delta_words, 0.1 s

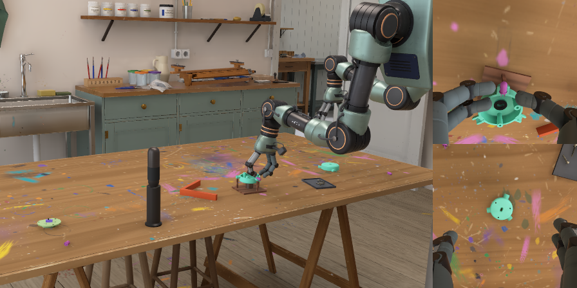R 465 369 2147, 0 100 0, -82 0 -58, 126, tips 0 -75 146, 12 74 147, -12 74 147. L 155 497 1807, -19 98 4, -75 -12 -66, 25, tips 0 21 129, 12 -19 131, -12 -23 131. Base. Camera 553, 1 21 98, 100 -3 0

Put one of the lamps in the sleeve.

R right 0 L left 2 up 9 open 1t500501500i500498500m500502500 B500500500
